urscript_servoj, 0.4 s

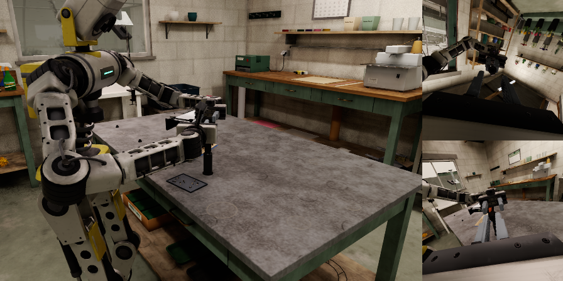R joints 34 52 -48 109 145 -40 95, 415 -57 1077, 12 99 0, 99 -12 -1, 13. L joints 46 41 -57 95 146 -53 94, 424 13 1076, -11 -99 0, 99 -11 0, 38. Torso joints 472. Base. Camera 467 -987 1336, -3 95 -32, 100 3 0
servoj([0.5907, 0.9102, -0.8371, 1.8942, 2.5288, -0.7039, 1.6548]) # right
rq_move(224) # right
servoj([0.7971, 0.7189, -0.9866, 1.6632, 2.5473, -0.9252, 1.6431]) # left
rq_move(166) # left
set_torso([0.472])
set_base([0.000, 0.000, 0.0000])

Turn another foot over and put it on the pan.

servoj([0.6505, 0.8364, -0.8826, 1.8452, 2.4930, -0.7374, 1.6839]) # right
rq_move(239) # right
servoj([0.7527, 0.7906, -0.9484, 1.7112, 2.5663, -0.9050, 1.6322]) # left
set_base([0.000, 0.000, -0.1135])
